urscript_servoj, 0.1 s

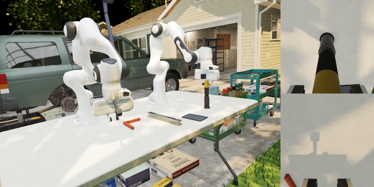R joints -5 13 -3 128 2 47 5, 570 -432 160, -13 4 -99, -26 -97 0, 24. L joints -8 -4 -4 146 0 38 78, 500 453 196, 0 0 -100, 100 0 0, 55. Camera 1389 -882 447, -78 60 -19, 62 78 -8
servoj([-0.0857, 0.2247, -0.0565, 2.2373, 0.0417, 0.8209, 0.0853]) # right
rq_move(178) # right
servoj([-0.1359, -0.0704, -0.0743, 2.5507, -0.0043, 0.6606, 1.3656]) # left
rq_move(80) # left

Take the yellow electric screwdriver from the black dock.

servoj([-0.1357, -0.0671, -0.0744, 2.5536, -0.0038, 0.6544, 1.3650]) # left
